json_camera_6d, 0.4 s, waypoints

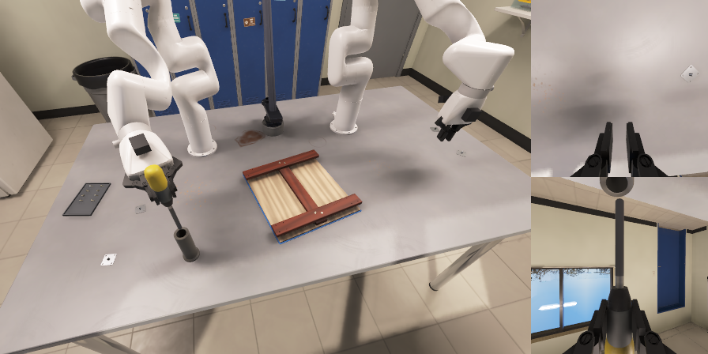R -226 27 527, 53 75 -39, 84 -40 38, 29. L 639 -154 856, 1 71 71, 100 -4 2, 17. Camera 658, -2 -71 -71
{"right": {"position": [-0.226, 0.027, 0.527], "rotation": [-0.126, 0.529, 0.839, 0.836, -0.399, 0.377], "gripper": 0.029}, "left": {"position": [0.639, -0.154, 0.856], "rotation": [-0.037, -0.708, 0.705, 0.999, -0.035, 0.018], "gripper": 0.017}}

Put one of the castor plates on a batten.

{"right": {"position": [-0.227, 0.038, 0.537], "rotation": [-0.122, 0.535, 0.836, 0.841, -0.392, 0.374], "gripper": 0.000}, "left": {"position": [0.740, -0.153, 0.917], "rotation": [-0.500, -0.605, 0.619, 0.866, -0.368, 0.340], "gripper": 0.018}}
